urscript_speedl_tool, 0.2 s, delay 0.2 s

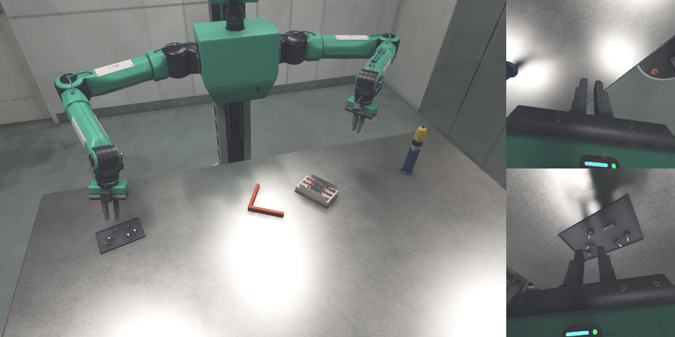R -471 865 770, -8 96 -27, 99 11 10, 21. L 408 790 1162, 0 100 0, -77 0 64, 11. Base. Camera 943, 0 65 76, 100 1 0

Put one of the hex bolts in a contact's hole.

speedl(in_tool([0.025, -0.006, 0.040, 0.16, -0.87, 0.67]), a=5) # right
rq_move(207) # right
speedl(in_tool([0.000, 0.000, 0.000, 0.00, 0.00, 0.00]), a=5) # left
rq_move(230) # left
set_base([0.000, 0.000, 0.00])
